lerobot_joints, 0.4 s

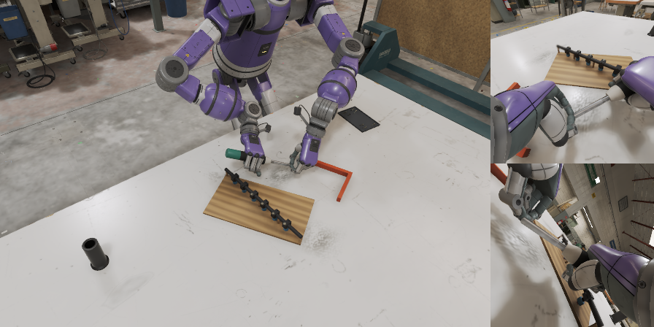R joints 85 68 -96 119 -13 -82 93, 496 -362 786, 33 -47 -82, 87 -18 45, 0, tips 35 64 103, 20 37 69, 6 36 68, -9 34 62. L joints 101 -5 -91 55 79 -47 44, 527 -219 782, -41 -29 -86, -86 45 25, 0, tips 17 -41 106, 19 -53 108, 6 -45 63, -10 -43 56. Torso joints 371. Base. Camera 1149 -800 1596, -61 39 -69, 53 85 1
{"right_j1.pos": 84.5, "right_j2.pos": 68.0, "right_j3.pos": -96.4, "right_j4.pos": 119.5, "right_j5.pos": -13.4, "right_j6.pos": -81.8, "right_j7.pos": 93.0, "right_grip.pos": 0, "right_thumb_x.pos": 35.3, "right_thumb_y.pos": 63.6, "right_thumb_z.pos": 102.8, "right_index_x.pos": 20.3, "right_index_y.pos": 37.3, "right_index_z.pos": 68.5, "right_middle_x.pos": 5.8, "right_middle_y.pos": 36.3, "right_middle_z.pos": 68.1, "right_ring_x.pos": -9.3, "right_ring_y.pos": 33.5, "right_ring_z.pos": 61.9, "left_j1.pos": 101.4, "left_j2.pos": -5.4, "left_j3.pos": -91.2, "left_j4.pos": 55.2, "left_j5.pos": 79.2, "left_j6.pos": -47.5, "left_j7.pos": 44.3, "left_grip.pos": 0, "left_thumb_x.pos": 17.2, "left_thumb_y.pos": -40.8, "left_thumb_z.pos": 105.8, "left_index_x.pos": 18.9, "left_index_y.pos": -53.4, "left_index_z.pos": 107.8, "left_middle_x.pos": 6.5, "left_middle_y.pos": -44.7, "left_middle_z.pos": 62.8, "left_ring_x.pos": -10.0, "left_ring_y.pos": -42.9, "left_ring_z.pos": 56.0, "t1.pos": 370.8, "forward.pos": 0.0, "left.pos": 0.0, "turn_left.pos": 0.0}

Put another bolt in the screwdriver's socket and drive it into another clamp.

{"right_j1.pos": 84.7, "right_j2.pos": 67.2, "right_j3.pos": -96.4, "right_j4.pos": 119.4, "right_j5.pos": -13.1, "right_j6.pos": -83.0, "right_j7.pos": 92.1, "right_grip.pos": 0, "right_thumb_x.pos": 34.2, "right_thumb_y.pos": 64.5, "right_thumb_z.pos": 102.0, "right_index_x.pos": 21.0, "right_index_y.pos": 46.3, "right_index_z.pos": 56.5, "right_middle_x.pos": 5.8, "right_middle_y.pos": 43.3, "right_middle_z.pos": 58.0, "right_ring_x.pos": -10.5, "right_ring_y.pos": 43.7, "right_ring_z.pos": 53.0, "left_j1.pos": 100.8, "left_j2.pos": -4.6, "left_j3.pos": -90.9, "left_j4.pos": 54.8, "left_j5.pos": 79.5, "left_j6.pos": -47.2, "left_j7.pos": 42.7, "left_grip.pos": 0, "left_thumb_x.pos": 19.1, "left_thumb_y.pos": -43.4, "left_thumb_z.pos": 104.8, "left_index_x.pos": 19.9, "left_index_y.pos": -49.8, "left_index_z.pos": 105.8, "left_middle_x.pos": 6.5, "left_middle_y.pos": -44.6, "left_middle_z.pos": 65.6, "left_ring_x.pos": -10.0, "left_ring_y.pos": -42.4, "left_ring_z.pos": 57.6, "t1.pos": 370.8, "forward.pos": 0.1, "left.pos": 0.2, "turn_left.pos": 0.0}
